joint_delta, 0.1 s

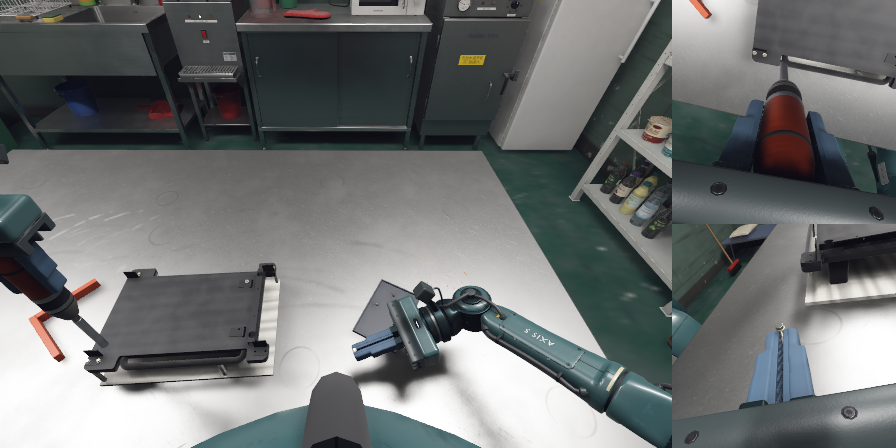R joints 27 35 -56 79 -55 65 -103, 361 -42 835, -25 93 -26, 97 26 1, 2. L joints 77 84 -69 122 -87 98 39, 348 371 1055, 0 0 -100, 3 -100 0, 34. Torso joints 451. Base. Head 0 44. Camera 111 0 1383, 72 0 -69, 0 -100 0

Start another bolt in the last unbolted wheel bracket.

R499496500491500502493502 L518428479538495504607490 T504 B500500500
